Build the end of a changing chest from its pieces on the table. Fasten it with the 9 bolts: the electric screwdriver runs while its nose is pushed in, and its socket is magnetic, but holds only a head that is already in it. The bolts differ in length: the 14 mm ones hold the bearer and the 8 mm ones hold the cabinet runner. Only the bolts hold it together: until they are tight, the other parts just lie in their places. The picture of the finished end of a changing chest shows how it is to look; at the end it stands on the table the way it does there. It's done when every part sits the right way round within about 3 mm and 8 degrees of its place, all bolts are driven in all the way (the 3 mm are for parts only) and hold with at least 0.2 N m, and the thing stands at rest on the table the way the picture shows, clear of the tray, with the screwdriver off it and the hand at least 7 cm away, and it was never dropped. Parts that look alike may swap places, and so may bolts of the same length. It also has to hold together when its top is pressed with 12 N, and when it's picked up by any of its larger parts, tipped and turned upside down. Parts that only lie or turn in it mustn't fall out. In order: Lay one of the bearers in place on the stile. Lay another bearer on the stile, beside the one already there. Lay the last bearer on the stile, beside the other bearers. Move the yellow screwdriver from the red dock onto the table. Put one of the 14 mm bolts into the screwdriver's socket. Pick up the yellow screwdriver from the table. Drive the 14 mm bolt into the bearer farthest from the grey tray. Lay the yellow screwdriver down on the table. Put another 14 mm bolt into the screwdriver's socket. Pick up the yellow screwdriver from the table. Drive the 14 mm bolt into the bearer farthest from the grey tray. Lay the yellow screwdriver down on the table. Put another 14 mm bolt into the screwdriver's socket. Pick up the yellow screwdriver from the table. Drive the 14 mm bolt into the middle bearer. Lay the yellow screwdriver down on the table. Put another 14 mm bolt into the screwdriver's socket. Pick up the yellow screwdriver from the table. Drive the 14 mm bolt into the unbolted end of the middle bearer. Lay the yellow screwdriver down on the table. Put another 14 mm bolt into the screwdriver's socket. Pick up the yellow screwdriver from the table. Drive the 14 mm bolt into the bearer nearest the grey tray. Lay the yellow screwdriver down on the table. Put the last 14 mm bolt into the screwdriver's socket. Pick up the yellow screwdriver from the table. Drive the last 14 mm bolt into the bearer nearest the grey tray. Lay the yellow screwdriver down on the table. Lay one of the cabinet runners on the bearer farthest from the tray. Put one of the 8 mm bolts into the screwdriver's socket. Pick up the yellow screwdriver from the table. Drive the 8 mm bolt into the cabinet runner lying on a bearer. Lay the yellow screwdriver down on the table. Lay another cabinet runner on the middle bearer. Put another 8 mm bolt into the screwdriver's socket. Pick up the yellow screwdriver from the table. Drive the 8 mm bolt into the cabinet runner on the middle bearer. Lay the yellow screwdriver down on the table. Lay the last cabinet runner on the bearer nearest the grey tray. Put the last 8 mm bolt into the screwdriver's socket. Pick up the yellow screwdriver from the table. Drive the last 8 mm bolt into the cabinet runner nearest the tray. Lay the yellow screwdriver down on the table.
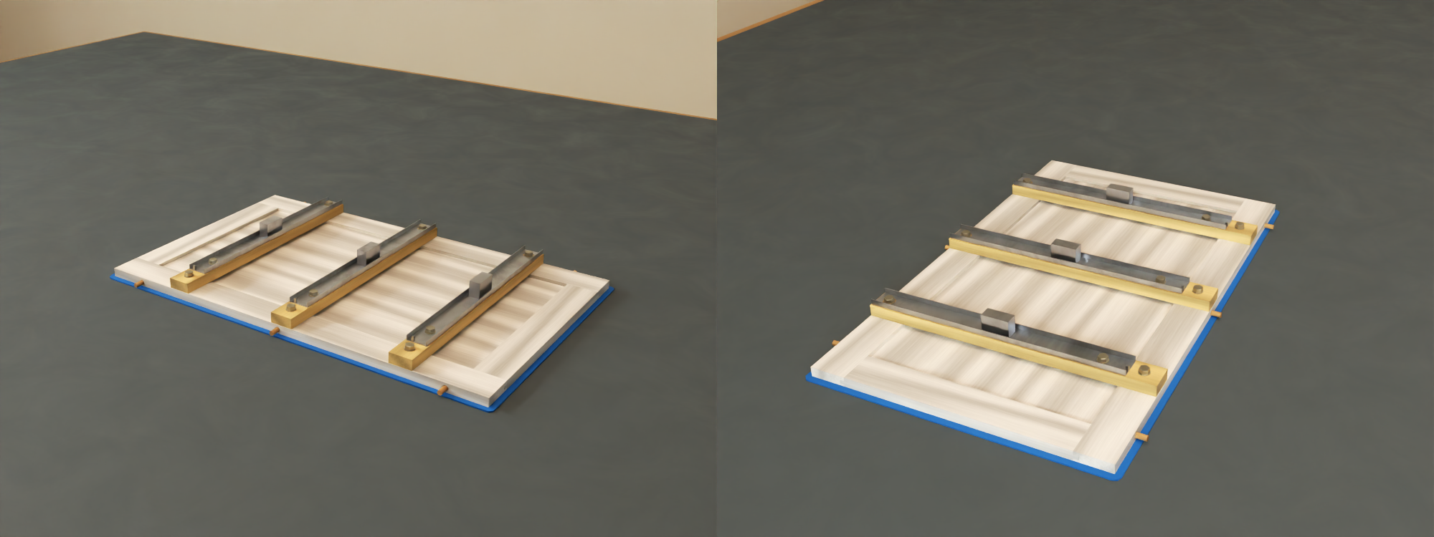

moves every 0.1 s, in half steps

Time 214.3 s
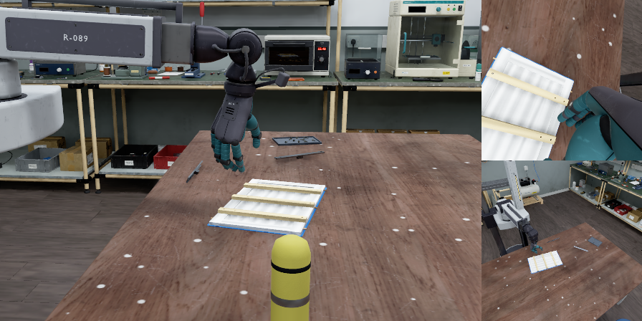C515 R501568520528578555445560442060t515512622i521586623m504588623r488591619l472591603e474510513

R497500427529522497500
R497500427527522496500
R497500427527522496500
R496502428527522496500
R495502430527524496500
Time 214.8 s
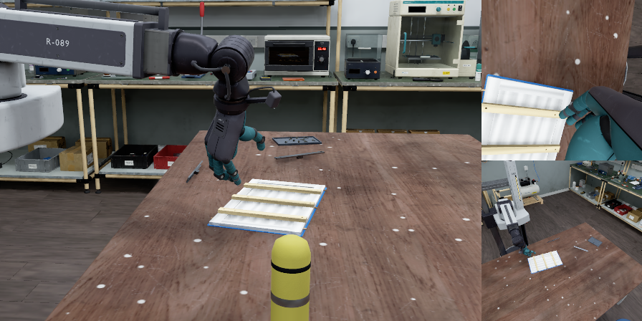C515 R500568501544561566439574472070t515505622i521590623m504590623r488591619l472590603e469513487

R495502430528526494500
R496502433526526493500
R496500433524524492500
R495500435523526494500
R495502435523526494500
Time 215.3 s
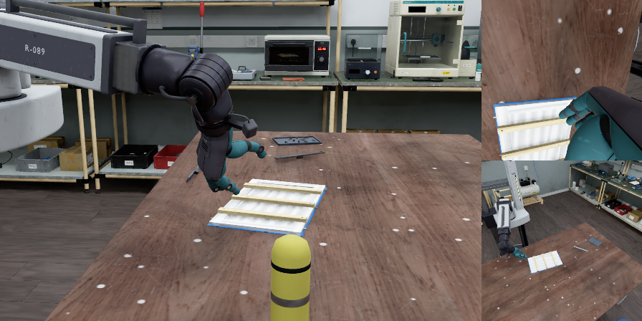C515 R499567485561543566441580502070t515505622i521590623m504590623r488591619l472590603e461518465

R497502436524526492500
R498500438522526491500
R497500440522528491500
R497500440522528493500
R499500441522528493500
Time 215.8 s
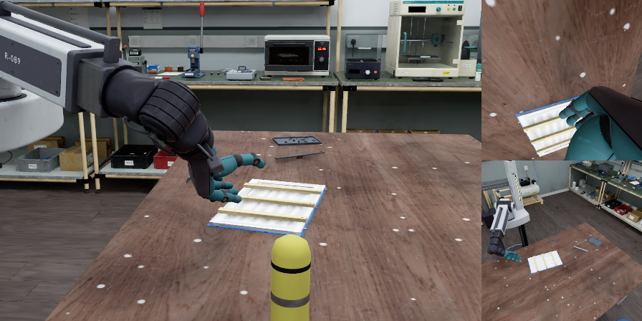C515 R499567467581523554453580536070t515505622i521590623m504590623r488591619l472590603e452525448

R498500443520528492500
R497502445521528490500
R496502442521530490500
R499502441520530492500
R498500443520530492500
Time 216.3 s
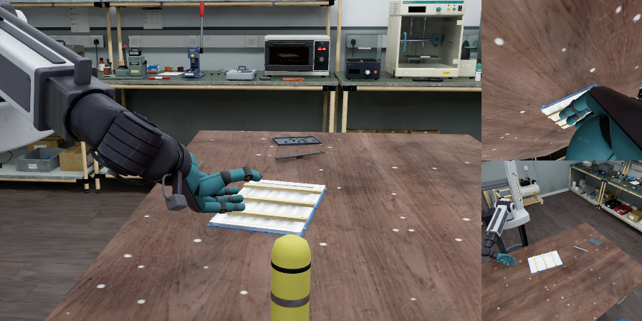C515 R498566450594507534472574562070t515505622i521590623m504590623r488591619l472590603e443532437

R498500443520530492500
R498500443520530492500
R500500444518530491500
R500500444518530491500
R500500444518532491500
